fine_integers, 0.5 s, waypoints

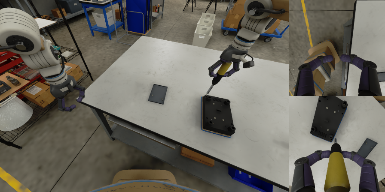R 513 -334 210, 2 5 -100, -8 100 5, 22, tips 0 -21 129, 0 18 131. L 399 291 151, 0 0 -100, 93 -37 0, 17, tips 0 17 130, 0 -16 131. Base. Head 0 50. Camera 103 0 567, 64 0 -77, 0 -100 0
51309,-33438,20970,-1310,31147,768,2218,0,-2085,12941,0,1794,13066,39916,29088,15108,-25965,-17609,17,1655,0,1667,13015,0,-1648,13056,0,0,0,12,8735

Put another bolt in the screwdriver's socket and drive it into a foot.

51092,-35903,18871,-1564,31173,661,726,0,-182,11816,0,-1100,10967,39915,29033,15127,-25955,-17611,23,1675,0,1681,13019,0,-1601,13042,0,2,1,10,8735
